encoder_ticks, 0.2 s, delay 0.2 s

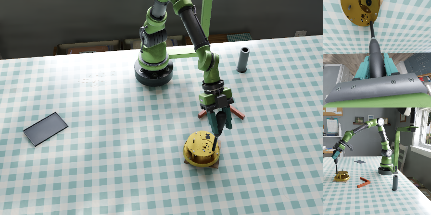R joints -25 15 -5 102 -10 32 -4, 490 174 975, 55 16 -82, -29 96 0, 39. Camera 1229 -98 1974, -64 7 -76, 11 99 0
1764,2215,1989,3214,1936,2412,2007,39

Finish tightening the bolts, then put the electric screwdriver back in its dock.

1758,2217,1984,3215,1930,2409,2021,29
